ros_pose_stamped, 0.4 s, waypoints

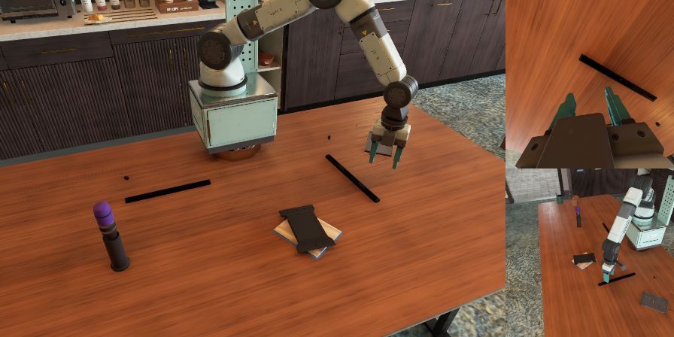R 398 346 872, 1 0 -100, -72 -70 0, 57. Camera 1099 -329 1505, -76 28 -59, 35 94 -1
pose: {position: {x: 0.3982, y: 0.3456, z: 0.8723}, orientation: {x: -0.921, y: 0.389, z: -0.003, w: 0.001}}
gripper: {position: 0.0567}

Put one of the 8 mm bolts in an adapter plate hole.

pose: {position: {x: 0.3742, y: 0.3796, z: 0.8703}, orientation: {x: -0.970, y: 0.242, z: 0.001, w: 0.002}}
gripper: {position: 0.0527}
